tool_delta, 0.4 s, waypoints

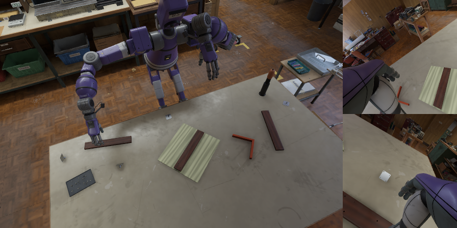R -472 1012 623, 6 100 2, 18 0 -98, 70, tips 15 6 124, 21 91 126, 4 91 125, -12 92 122. L 135 662 778, 0 100 0, -37 0 93, 96, tips 15 12 123, 21 -106 124, 4 -106 125, -13 -107 122. Base. Camera 1119, -4 79 61, 100 5 0

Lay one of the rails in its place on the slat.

R468500512500500504501t500498500i501500500m500499500r500500500 L500500500 B500500500
